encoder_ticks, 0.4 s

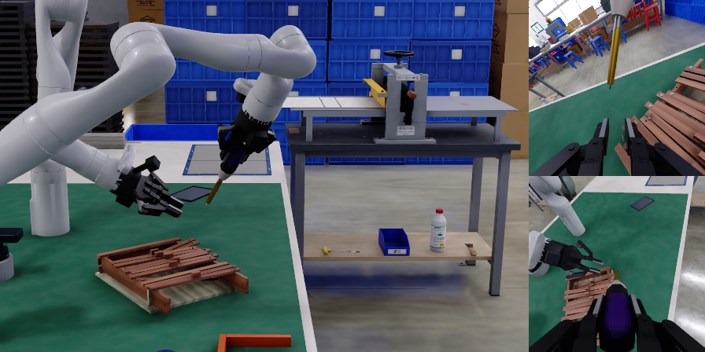R joints 0 55 -45 47 -4 91 79, 555 -4 286, -37 53 -76, 91 39 -17, 34. L joints 66 39 -11 131 -91 -64 40, 405 84 142, 83 18 -53, -6 -91 -41, 22. Camera 585 -1731 669, 2 97 -24, 100 -2 0
2052,2677,1535,2580,1999,3081,2943,34,2794,2496,1928,3542,1011,1315,2504,22

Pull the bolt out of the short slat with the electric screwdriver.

2051,2677,1535,2581,1998,3081,2943,0,2812,2559,1984,3575,1125,1235,2457,22
